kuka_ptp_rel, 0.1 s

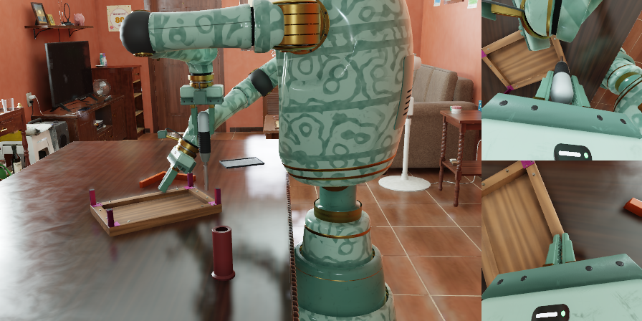R joints 62 13 -97 79 45 -50 -119, 510 39 38, 44 38 -81, 64 -77 -1, 4. L joints 95 24 -101 117 112 -94 50, 363 50 221, 1 -3 -100, -95 -30 0, 32. Torso joints 370. Base. Camera -227 1250 483, 36 -90 -26, -93 -37 -3

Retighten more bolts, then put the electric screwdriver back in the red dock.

R: GRIP(7.1)
L: PTP_REL {A1 -0.43, A2 0.09, A3 -0.21, A4 0.03, A5 -0.63, A6 0.20, A7 -0.05}
L: GRIP(22.6)
